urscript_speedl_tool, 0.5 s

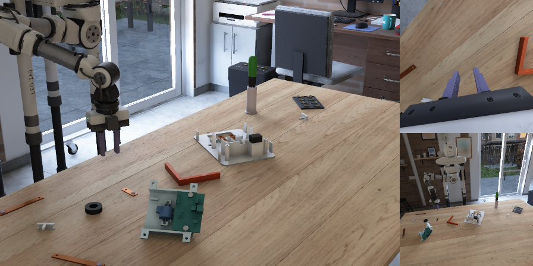R -259 665 1518, 0 100 0, 89 0 46, 32. Base. Camera 779, 0 37 93, 100 0 0

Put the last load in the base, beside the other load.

speedl(in_tool([-0.093, 0.040, 0.084, 0.00, -0.01, -0.52]), a=5)
rq_move(180)
set_base([0.000, 0.000, 0.000])
